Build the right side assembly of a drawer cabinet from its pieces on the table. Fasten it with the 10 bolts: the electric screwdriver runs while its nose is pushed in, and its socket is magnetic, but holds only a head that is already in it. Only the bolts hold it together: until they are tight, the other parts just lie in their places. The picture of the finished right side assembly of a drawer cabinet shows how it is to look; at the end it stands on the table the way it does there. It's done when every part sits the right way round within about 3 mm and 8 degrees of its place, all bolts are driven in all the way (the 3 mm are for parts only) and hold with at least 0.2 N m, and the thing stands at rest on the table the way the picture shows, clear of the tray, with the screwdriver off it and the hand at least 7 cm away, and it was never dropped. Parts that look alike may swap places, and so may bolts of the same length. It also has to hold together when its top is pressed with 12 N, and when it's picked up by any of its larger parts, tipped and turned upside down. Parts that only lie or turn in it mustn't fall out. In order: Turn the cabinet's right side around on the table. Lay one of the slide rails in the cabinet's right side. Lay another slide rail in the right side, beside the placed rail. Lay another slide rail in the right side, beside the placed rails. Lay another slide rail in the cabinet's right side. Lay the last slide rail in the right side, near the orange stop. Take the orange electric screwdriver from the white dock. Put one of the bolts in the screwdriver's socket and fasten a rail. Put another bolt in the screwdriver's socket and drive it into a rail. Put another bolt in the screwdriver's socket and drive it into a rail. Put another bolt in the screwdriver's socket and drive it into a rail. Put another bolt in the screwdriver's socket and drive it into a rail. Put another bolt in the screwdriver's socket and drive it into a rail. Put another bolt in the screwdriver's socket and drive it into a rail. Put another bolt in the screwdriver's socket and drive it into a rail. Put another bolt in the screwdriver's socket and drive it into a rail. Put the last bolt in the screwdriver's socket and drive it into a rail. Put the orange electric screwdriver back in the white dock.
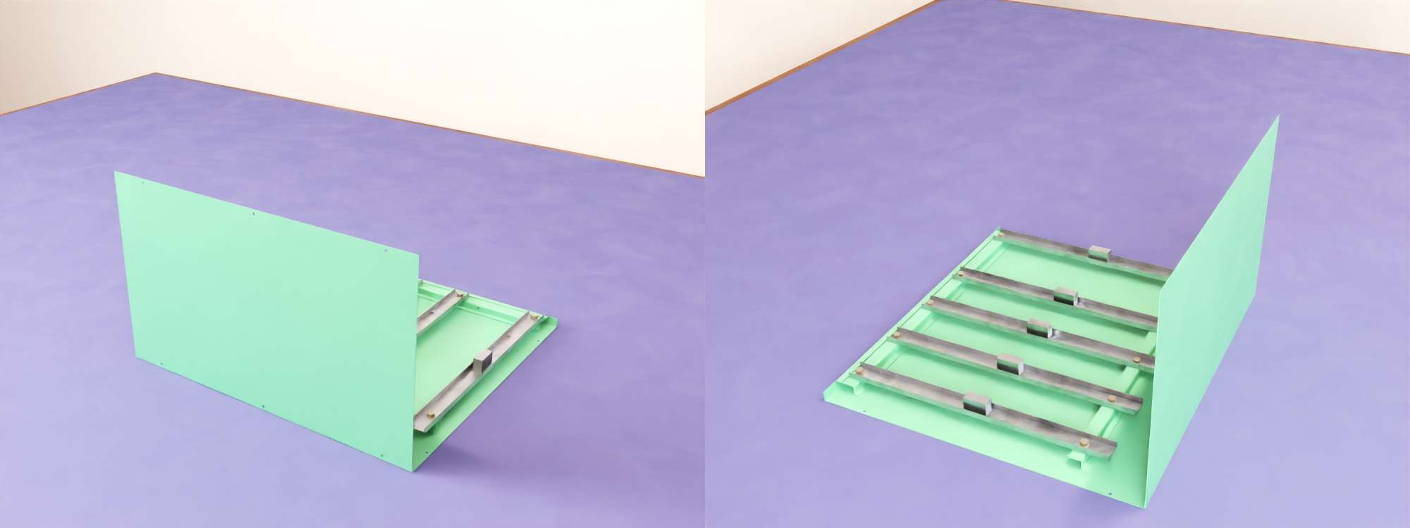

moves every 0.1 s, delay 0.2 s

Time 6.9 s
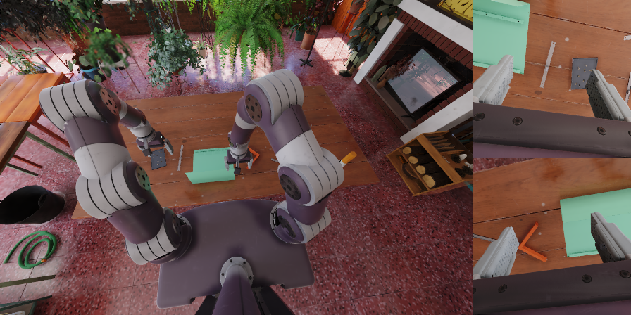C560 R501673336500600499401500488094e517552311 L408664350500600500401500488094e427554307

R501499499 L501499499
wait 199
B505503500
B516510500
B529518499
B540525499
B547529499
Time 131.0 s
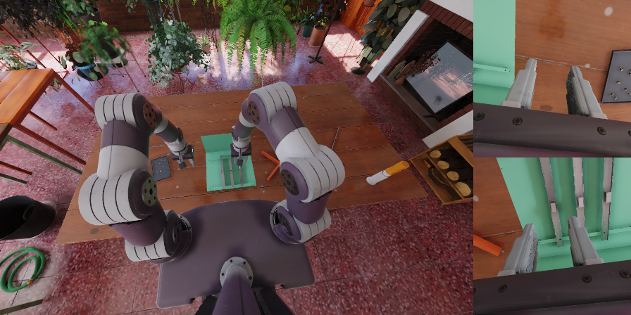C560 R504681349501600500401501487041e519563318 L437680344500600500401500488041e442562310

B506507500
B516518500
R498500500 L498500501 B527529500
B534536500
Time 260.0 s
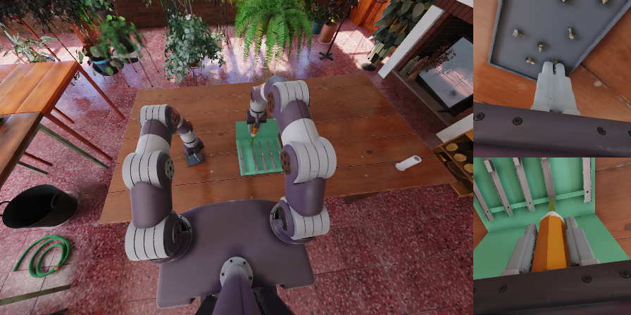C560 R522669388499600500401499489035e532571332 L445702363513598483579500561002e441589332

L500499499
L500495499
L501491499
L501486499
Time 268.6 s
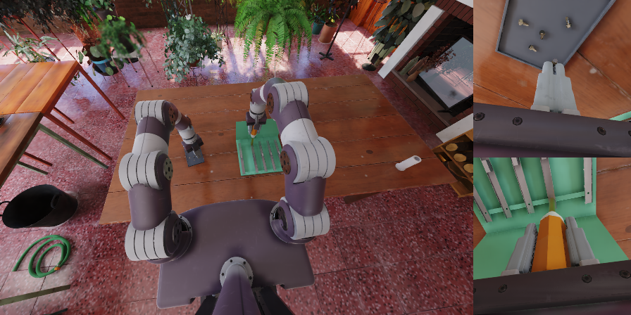C560 R522671388499600500401499488035e533571332 L445695363513598483579500561002e442583330

R507500496503500507500
R507500496503500507500
R508500495503500508500
R508501495503500508500
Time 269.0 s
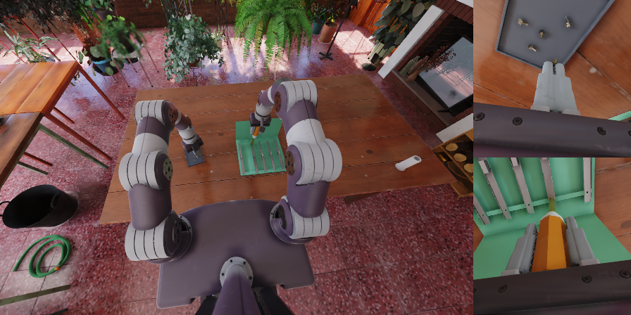C560 R525671386486599506402487488035e538569330 L445695363513598483579500561002e442583330

R508501495503500508500e513498500
R508501495503500507500
R508501495502501507500
R507501495502501506500
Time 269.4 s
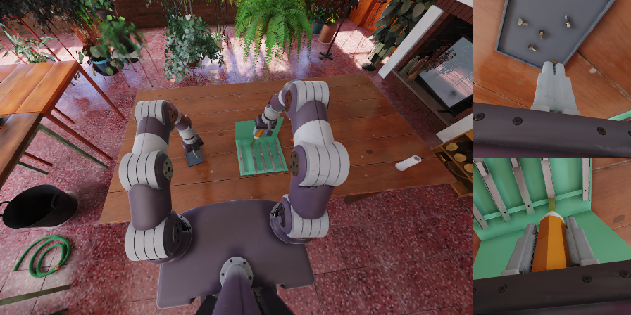C560 R528673385474596511404476487035e544568329 L445696363513598483579500561002e442584330

R506500496502500504500
R504499497501499502500
R503498497500500501500
R502496497
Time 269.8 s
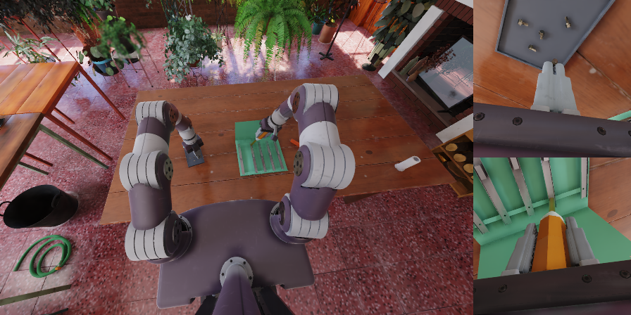C560 R531674384465593515407467486035e548569328 L445696363513598483579500561002e442584330

R502492497500500500500
R501489498
R501490499
R500494500
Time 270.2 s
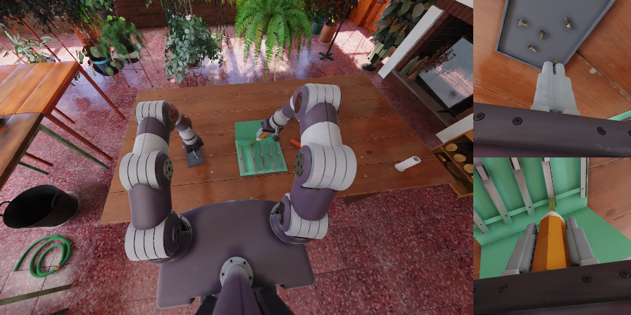C560 R532672383464592515407466486035e548568326 L445696363513598483579500561002e442584330

hold
hold
hold
hold
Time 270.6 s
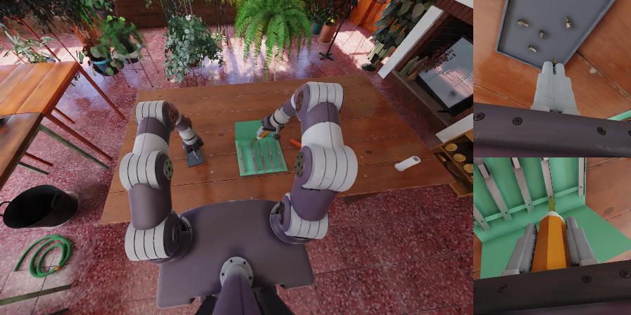C560 R532671383464592515407466486035e548567326 L445696363513598483579500561002e442584330

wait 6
L500498498500499500500
L501495497499493501500
L501492495499485502500
L503493493498475503500
L504495491496466503500
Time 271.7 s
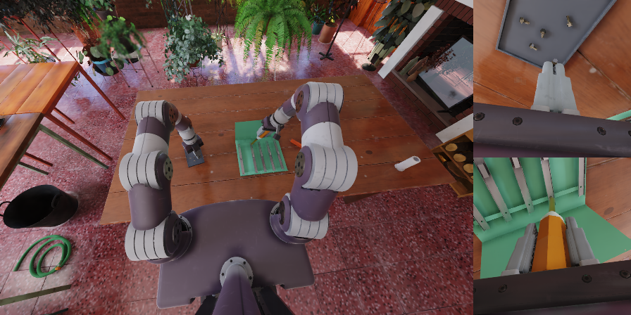C560 R532671383464592515407466486035e548567326 L446694362513598484572502569002e442582329

L505497491495461503500
L505497490495459504500
L506497490495458503500
L506498490495458502500
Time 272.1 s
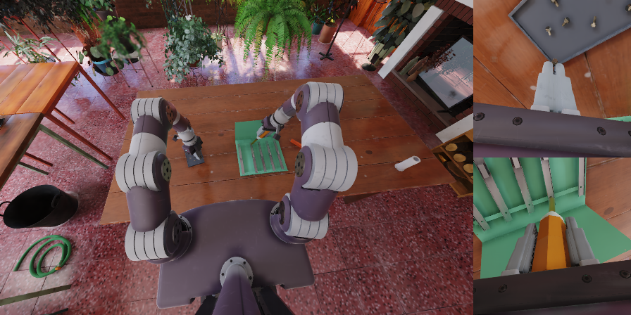C560 R532671383464592515407466486035e548567326 L447693359516598486533509594002e442579328

L506498490494458502500
L506498490494458502500
L506498490493458501500
L506498490493459500500
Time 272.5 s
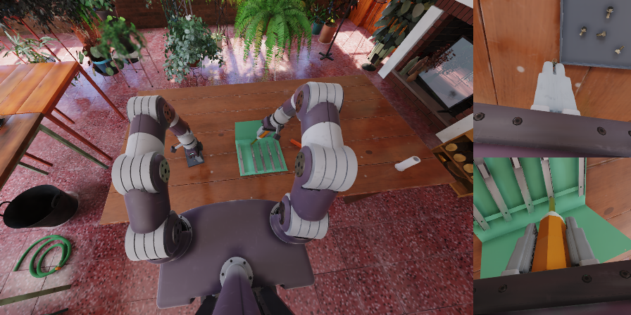C560 R532671383464592515407466486035e548567326 L450692355520597490463517591002e442576326

L506498491493459499500
L506499490492458499500
L506499490491458499500
L506498490491459498500
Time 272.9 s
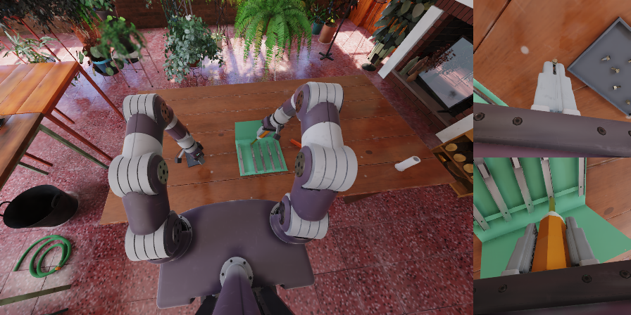C560 R532671383464592515407466486035e548567326 L453692351526596494418526551002e441574324

L506498490490459498500
R499496498 L505498490489459497500
R496489494500500501500 L506498490489459497500
R490481488499500502500 L506497490489460497500
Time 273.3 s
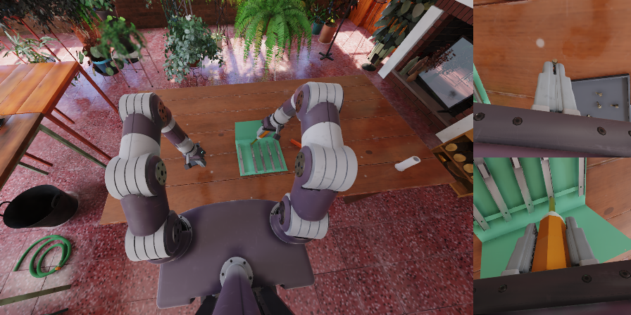C560 R532670383464592515407466486035e548567326 L455692348530595497405530498002e440572323

R479479477497499504500 L507497490488460497500
R469482467495498507500 L506498490487460496500
R463486461494498509500 L506499490487460496500
R462488460493497511500 L507498490486460496500
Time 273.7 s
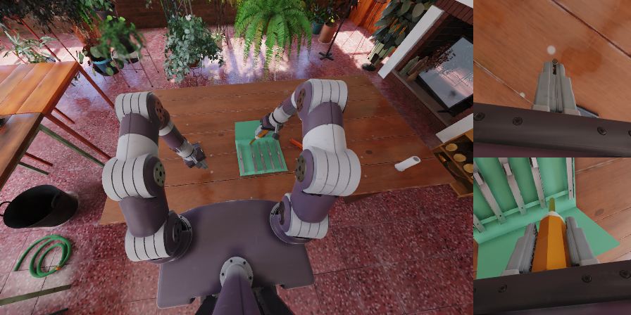C560 R526664377461591512408462486035e545561320 L458691344535594500426528439002e440571322

R463488459492497512500 L508497490486461496500
R463487459492497512500 L508496491486462496500
R462487459493497511500 L508495491487466497500
R463488461494498510500 L508494492488472497500
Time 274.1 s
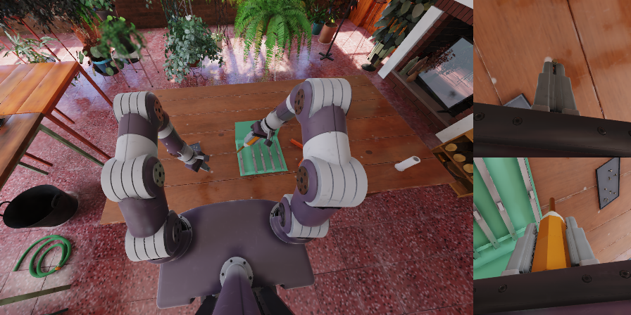C560 R508658358446584500417446488035e541556314 L462690340540592504482512402002e440570321

R467491467495499508500 L509492495492482498500
R472496474496499505500 L509491498496491499500
R480503484498499503500 L506494499499497499500
R487506493
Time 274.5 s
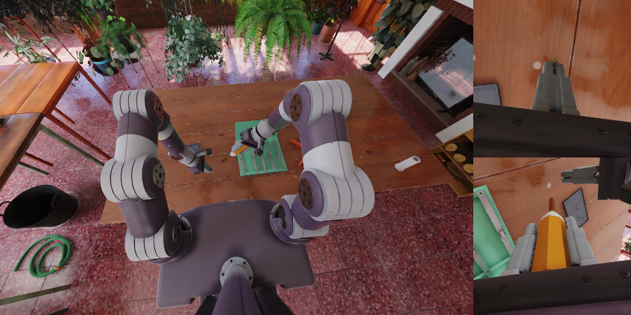C560 R495655346438578494423437491035e537554309 L465688338541591504511500401002e443567321

R494504498
L500499499500500500500
hold
hold
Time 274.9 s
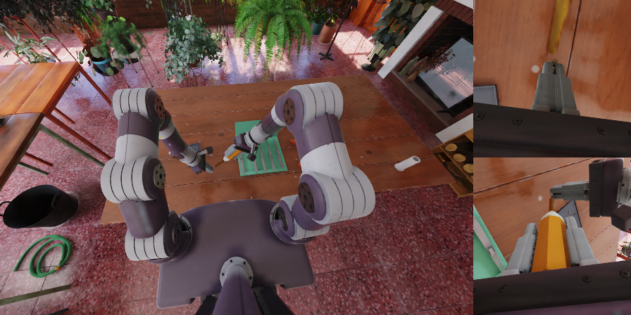C560 R491658343436577493424436491035e535556309 L466687338542591504512499401002e443567320

hold
R500499499
hold
hold
hold
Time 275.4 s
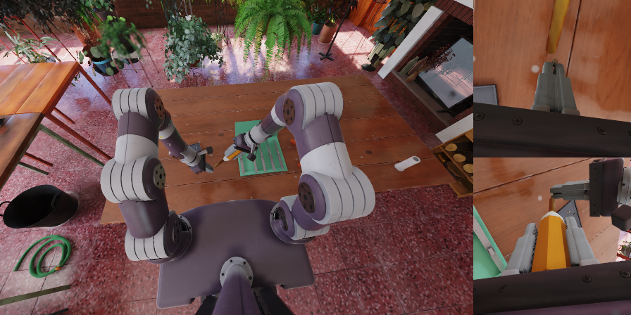C560 R491658343436577493424436491035e535556309 L466687338542591504512499401002e443567320

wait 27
R498500496
R496502492
R496503492
R497502496 L500498499
R498502498
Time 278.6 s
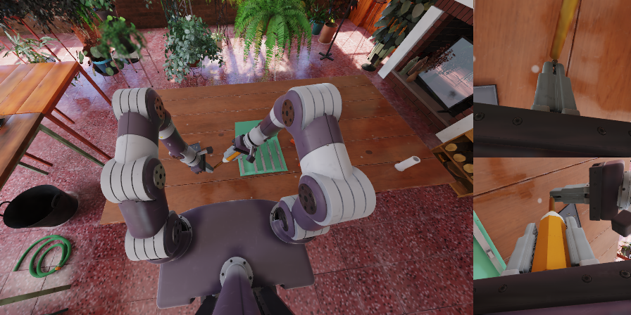C560 R489659341436577493424436491035e534556308 L466687338542591504512499401002e443567320

R498502499 L500499499
R498502499
R497502499
R497502498
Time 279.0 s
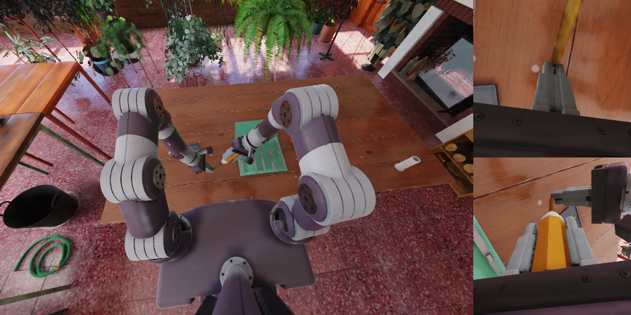C560 R488661341436577493424436491035e534557309 L465687338541591504512499401002e443566320

R497502498
R497502498500500501500
R497502498
hold
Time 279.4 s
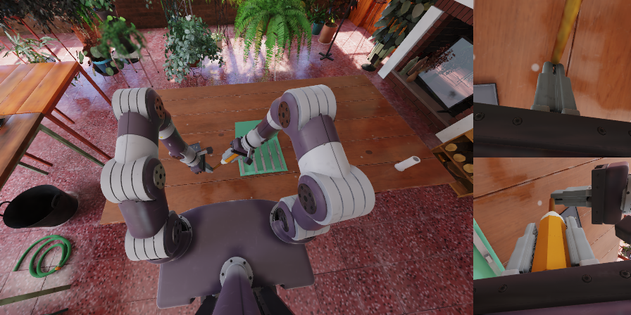C560 R487661341437577493424436491035e533558309 L465687338541591504512499401001e443567320

hold
hold
R499498499
R500497499 L503500500
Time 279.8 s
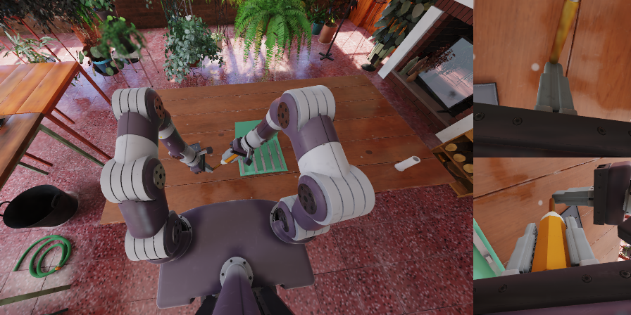C560 R487662341437578493423437491035e533558309 L465687338541591504512499401000e443566320

hold
R500498499500500500500 L500499499500500500500
L499499498
hold
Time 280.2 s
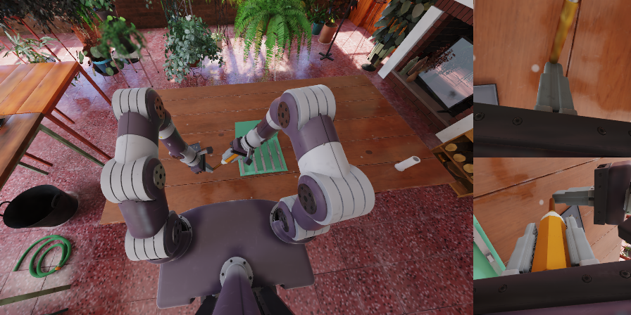C560 R488662341438578493422438490035e533557309 L465687338541591504512499401000e443566320

L500499499
hold
R501498499500500501500
R501497500500500502500
R501497500500500502500
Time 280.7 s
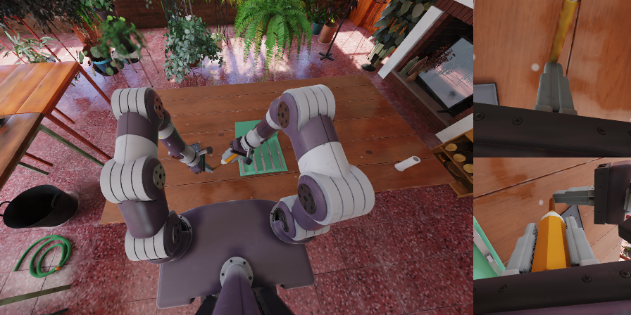C560 R488662341437578493423437491035e533558309 L465687338541591504512499401000e443566320

R500497500500500502500
hold
hold
hold
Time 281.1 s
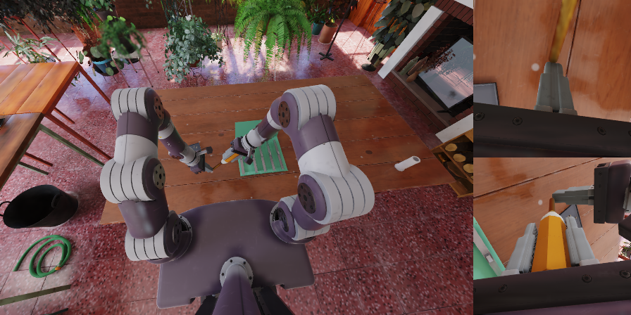C560 R488661341437577493423436491035e533558310 L465686338541591504512499401000e442566320

L501500499500500500514
L501500499500500500512
hold
hold
R502498498
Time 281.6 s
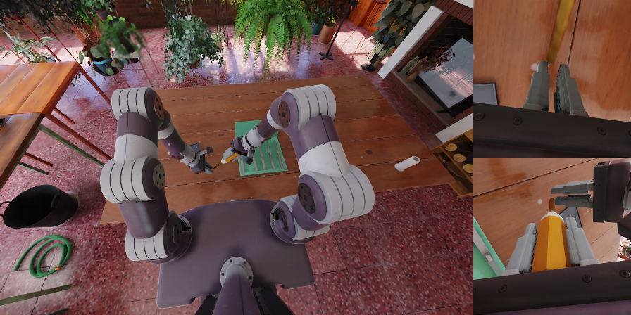C560 R488661341436576493424436491035e534558310 L465687338541591504512499401012e443566320

R504495498
R506492499
R507490500
R506491500
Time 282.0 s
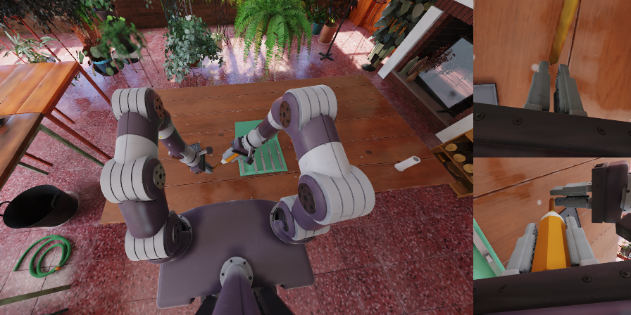C560 R489660341436576493424435491035e534557309 L465687338541591504512499401012e443566320

hold
R501498499
hold
hold
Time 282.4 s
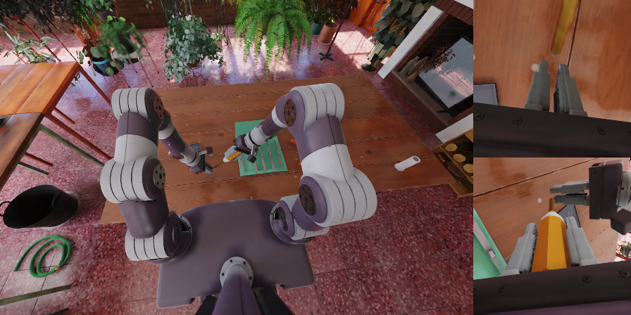C560 R490658341436576493424435491035e535556308 L465687338541591504512499401012e443566320

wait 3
R500498499
hold
hold
L500499499500500500503
hold
R503497500 L498501499501501500495
R509492504500500499500 L493506500503505501500
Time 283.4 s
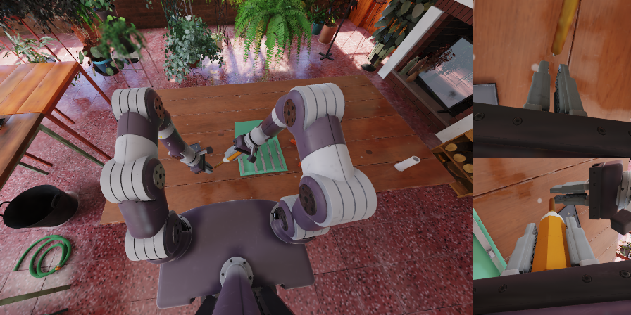C560 R490658341436576493424435491035e535555308 L465687338541591504512499401015e443566320

R517489511500500497500 L489509501505511501500
R524493524501500493500 L487508504509520502505
R529499533501500489500 L487505507512528503540
R532502538502500485500 L487502508514534504540
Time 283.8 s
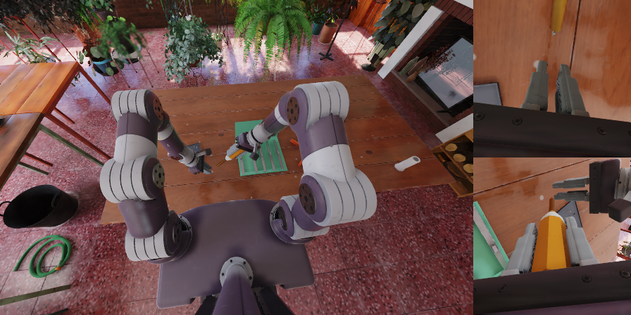C560 R495655345438578493422438491035e538554309 L462689339541591504500505400015e439570321

R533504539503501483500 L487501509516537504534
R532505539503501481500 L487500510516539505500
R531506539503500481500 L488499510515539505500
R531505540503500481500 L489499511515539505500
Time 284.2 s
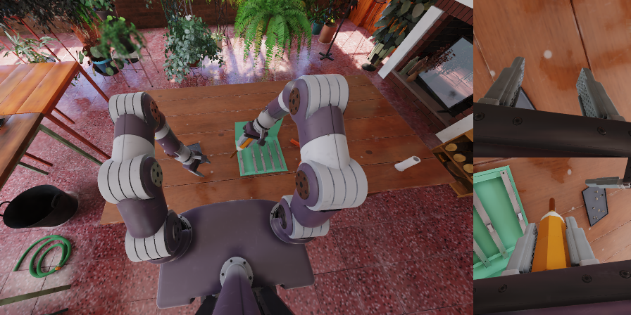C560 R509657361457590494410457490035e538555316 L456691342538592504451524416070e437571321

R532505540504500481500 L489499510515539505500
R533505540504500482500 L489498509514539505500
R531506538503501484500 L490497509513539504500
R525506532502501488500 L490498509512540504500
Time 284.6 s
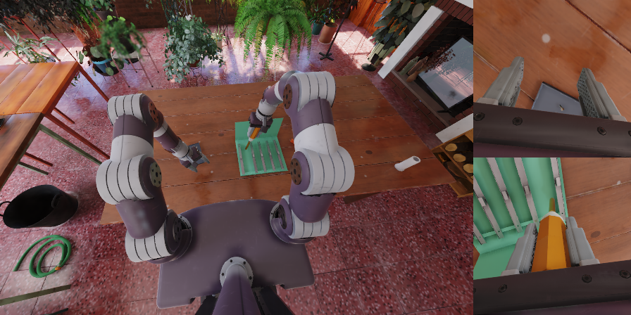C560 R522660377483599497402483488035e537561325 L451691347534594503413533464070e436572320

R519507524502500492500 L489499509512540505500
R511508514502500496500 L488498509512539505500
R505507506502500498500 L489497508511540504500
R502503501 L489498508511540504500
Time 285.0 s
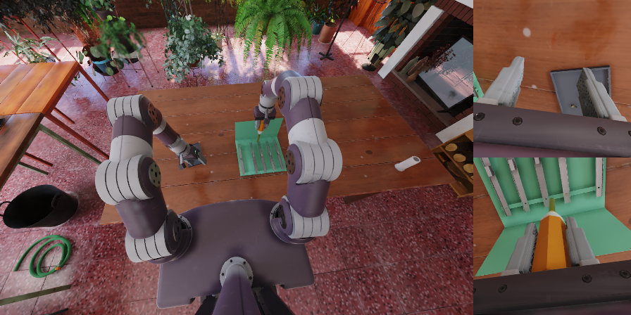C560 R532664390499600499401499488035e538568332 L447690351529596502407528525070e436572320

L489499509511540503500
L489499509510540503500
L490498509509540503500
L491498509509540503500
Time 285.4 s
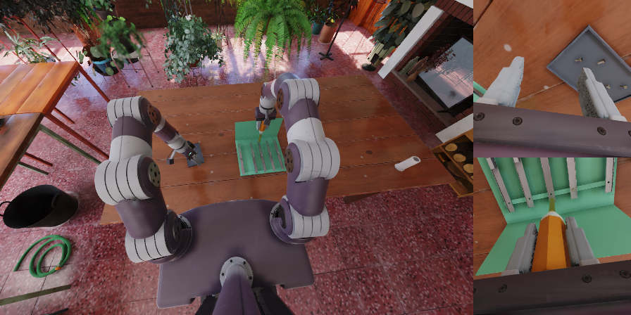C560 R533666391500600501401500488035e538569333 L442690355526597501438516577070e434574321

L492498508508537502500
L493498506507530501500
L495498505505521501500
L497499502503511501500
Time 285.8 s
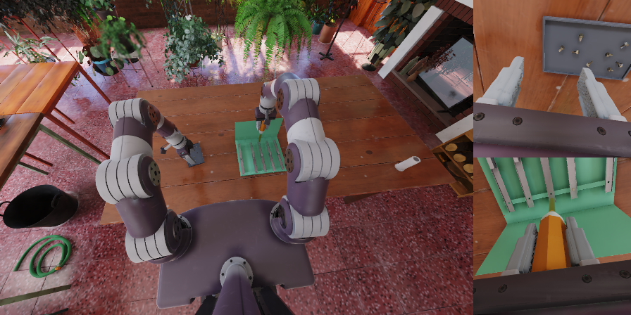C560 R533666391500600501401500488035e538569332 L438689359522597499489504599070e434576321

L499499500
hold
hold
hold
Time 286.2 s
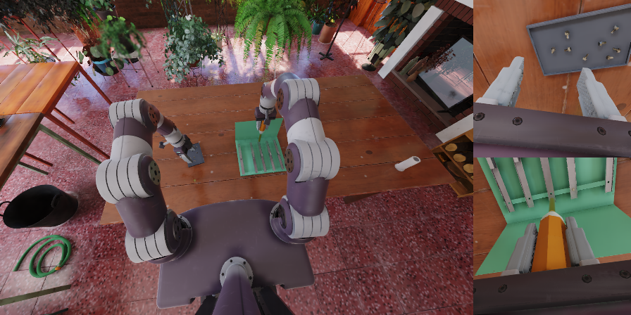C560 R533666391500600501401500488035e538569332 L437689361522598499504500600070e434576321

hold
hold
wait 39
L501500499500500500460
R501500496 L503506498500501500460
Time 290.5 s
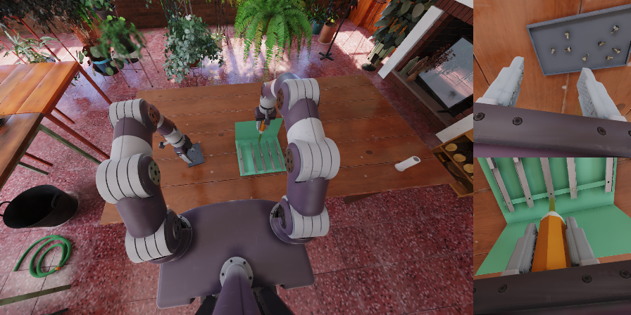C560 R533666391500600501401500488035e538569332 L437689361521598499504500600070e434576321

R502503493 L506513498500502500460
R503505494 L508518498500503500472
R502506496 L508519499500503501500
R501505498 L506517498
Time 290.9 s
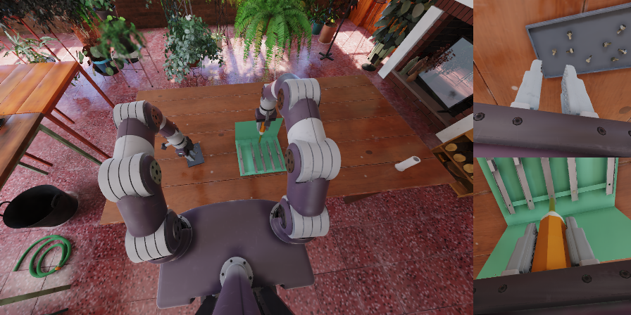C560 R533668389500600501401500488035e538569332 L440695360521598498507501600008e435580323

R500503499 L503513498501501500500
R500501499 L502510499
R500501499 L501509499
R500500499 L500507499500500500500
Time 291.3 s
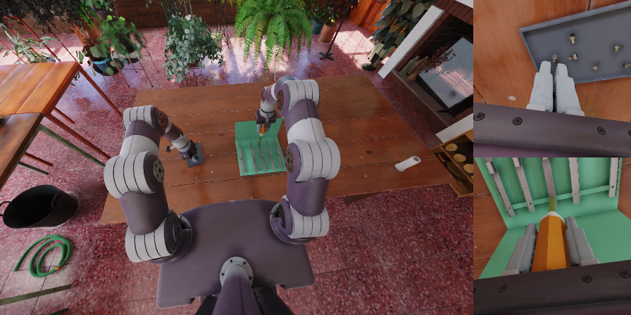C560 R534670389500600501401500488035e538570333 L441701360521598498508500600008e435585325

R500500499 L500504499
L500502499e499501505
Re500503502
hold
